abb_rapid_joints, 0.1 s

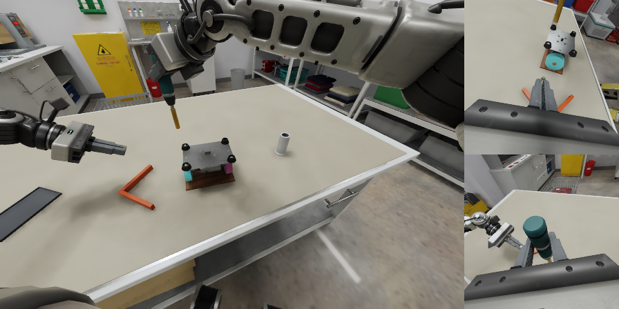R joints 107 -5 -86 71 -86 39 13, 472 266 326, 30 81 -50, 94 -34 0, 30. L joints 47 103 -65 98 -22 57 -90, 385 408 136, 45 -70 -55, -84 -54 1, 3. Torso joints 304. Base. Head 13 42. Camera 122 19 425, 73 17 -67, 22 -98 0
T_ROB_R: MoveAbsJ [107.1,-4.8,-85.8,71.4,-85.6,38.7,12.6], vmax, fine, tool0;
T_ROB_R: g_MoveTo 30.3;
T_ROB_L: MoveAbsJ [47.3,103.4,-65.3,98.4,-21.5,56.5,-90.5], vmax, fine, tool0;
T_ROB_L: g_MoveTo 2.8;
Set_torso [304.4];
Set_base [0.0,0.0,0.0];
Set_head [12.8,41.7];

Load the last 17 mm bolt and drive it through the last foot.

T_ROB_R: MoveAbsJ [107.1,-4.7,-85.7,71.4,-85.6,38.6,12.6], vmax, fine, tool0;
T_ROB_R: g_MoveTo 20.7;
T_ROB_L: MoveAbsJ [49.2,89.7,-62.0,87.7,-20.7,68.3,-94.2], vmax, fine, tool0;
T_ROB_L: g_MoveTo 0.0;
Set_head [12.7,41.7];
